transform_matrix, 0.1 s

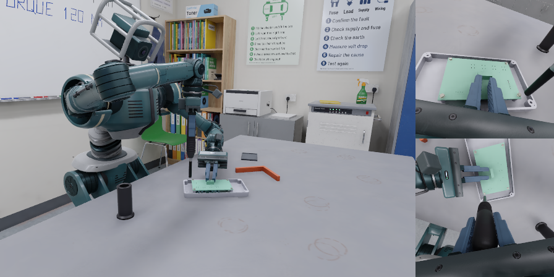R 369 -52 198, -1 0 -100, 58 -81 0, 31. L 434 -23 35, 36 -83 -43, -92 -39 -1, 12. Base. Camera 856 -839 379, -46 86 -22, 88 48 2
right matrix: 0.814 0.580 -0.013 0.369 0.580 -0.814 -0.003 -0.052 -0.012 -0.005 -1.000 0.198; gripper: 0.031
left matrix: 0.164 -0.919 0.359 0.434 -0.394 -0.394 -0.830 -0.023 0.904 -0.005 -0.427 0.035; gripper: 0.012
base: 0.000 0.000 0.000

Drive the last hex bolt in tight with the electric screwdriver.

right matrix: 0.815 0.579 -0.012 0.370 0.579 -0.815 0.000 -0.052 -0.010 -0.007 -1.000 0.199; gripper: 0.000
left matrix: 0.171 -0.919 0.356 0.433 -0.402 -0.395 -0.826 -0.023 0.900 -0.002 -0.437 0.031
